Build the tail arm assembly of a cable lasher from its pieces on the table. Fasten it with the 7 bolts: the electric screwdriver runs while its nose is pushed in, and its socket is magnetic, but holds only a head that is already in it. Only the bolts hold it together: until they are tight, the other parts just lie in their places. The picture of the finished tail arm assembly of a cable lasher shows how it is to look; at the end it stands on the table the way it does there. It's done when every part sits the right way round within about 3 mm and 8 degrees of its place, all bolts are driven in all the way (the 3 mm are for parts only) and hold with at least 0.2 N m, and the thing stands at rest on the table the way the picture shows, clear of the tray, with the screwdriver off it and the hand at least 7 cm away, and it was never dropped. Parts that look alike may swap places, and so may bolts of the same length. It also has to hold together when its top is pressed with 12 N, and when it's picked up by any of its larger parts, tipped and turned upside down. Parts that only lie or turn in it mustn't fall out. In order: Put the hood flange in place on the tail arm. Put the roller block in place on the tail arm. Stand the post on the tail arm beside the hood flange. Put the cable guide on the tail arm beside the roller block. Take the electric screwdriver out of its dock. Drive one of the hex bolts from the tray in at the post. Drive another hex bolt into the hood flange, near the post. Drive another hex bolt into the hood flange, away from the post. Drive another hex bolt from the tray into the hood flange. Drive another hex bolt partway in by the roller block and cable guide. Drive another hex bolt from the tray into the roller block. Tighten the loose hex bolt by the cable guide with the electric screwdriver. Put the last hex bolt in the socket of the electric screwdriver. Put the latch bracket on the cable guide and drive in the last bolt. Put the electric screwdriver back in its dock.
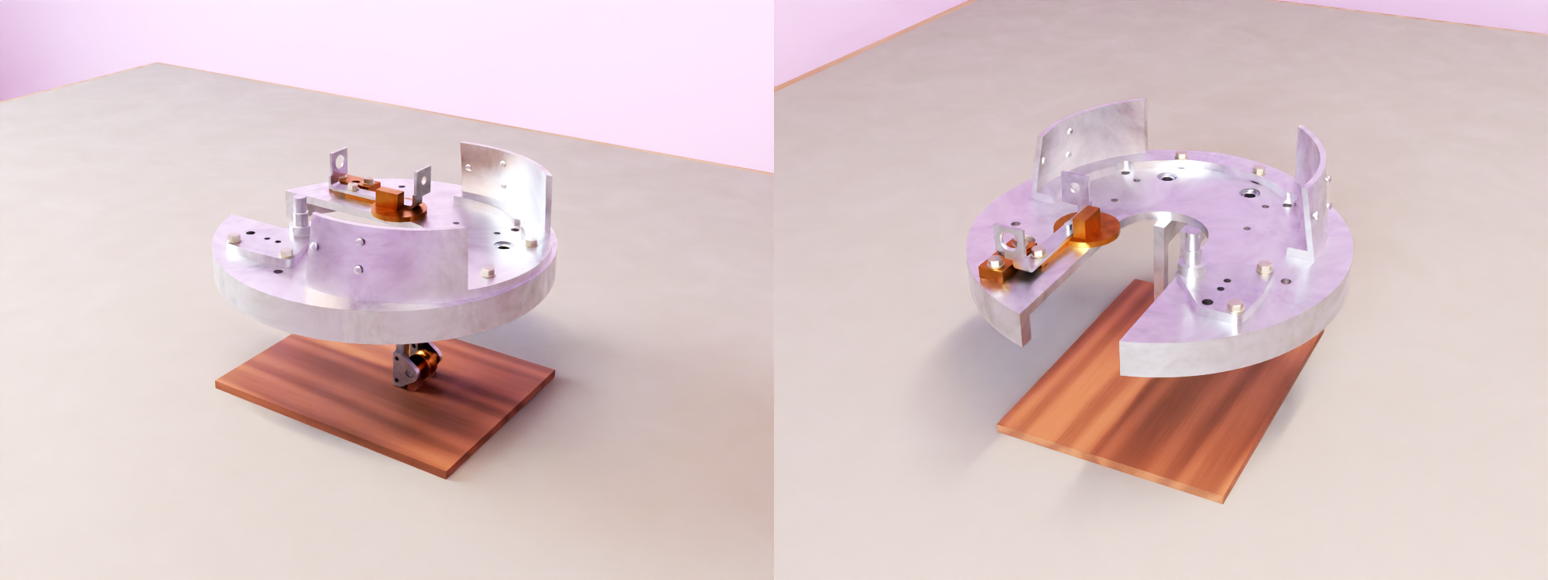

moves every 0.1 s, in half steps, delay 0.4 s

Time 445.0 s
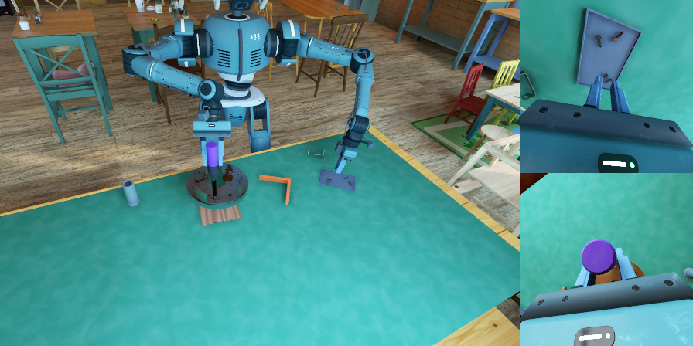C541 R474647429503583444400498492035e407598500 L597699496487599491496491401017e611612566

R499498502
hold
hold
hold
hold
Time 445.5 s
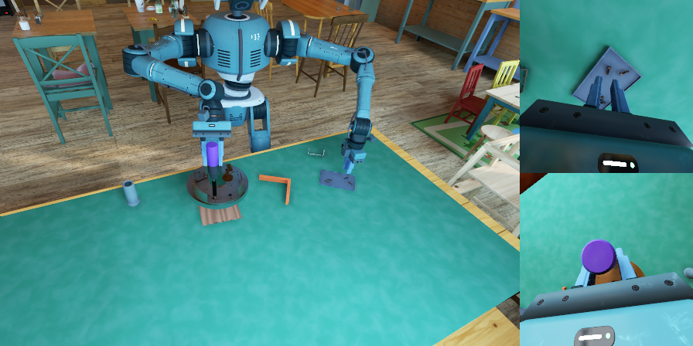C541 R474647429503583444400498492035e407598500 L607701500502600499527499404017e610610564

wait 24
R501502498
R502506496
R501508498
R500506500
R499506502
R500506500
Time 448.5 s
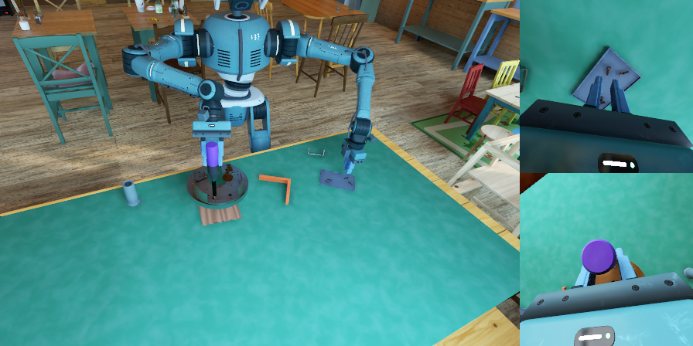C541 R474648429503583444400498492035e407598500 L607701499502600499527499404017e610610564

R500504500
R500504500
R501504503
R499504502
R500502500
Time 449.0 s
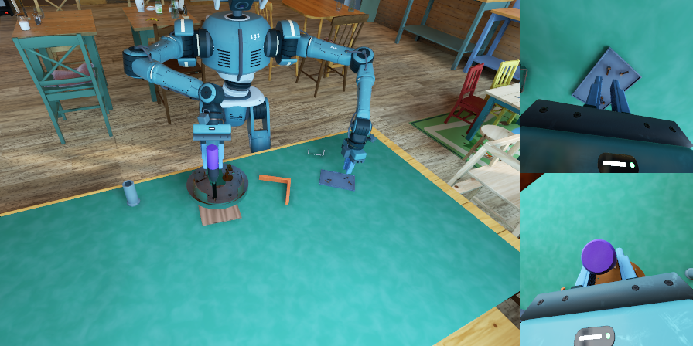C541 R474650429503583444400498492035e407600500 L607701499502600499527499404017e610610564

R500504500
R502504501
R500504500
R500504500
hold
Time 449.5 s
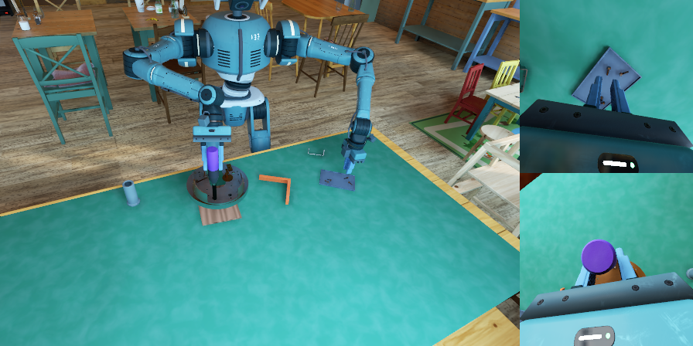C541 R474652429503583444400498492035e407600500 L607701499502600499527499404017e610610564

hold
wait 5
Re498518499
hold
hold
hold
